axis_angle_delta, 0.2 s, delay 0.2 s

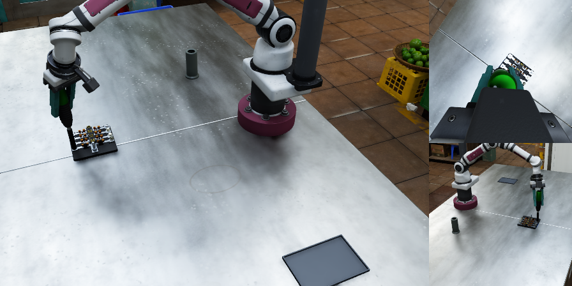R 552 -59 141, 20 -32 -93, -85 -53 0, 31. Camera 518 875 728, -29 -72 -63, -93 37 0

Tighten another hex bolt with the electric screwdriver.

position: 0.0 0.0 0.1; rotation: -0.03 0.01 1.00 0.9; gripper: 0.0
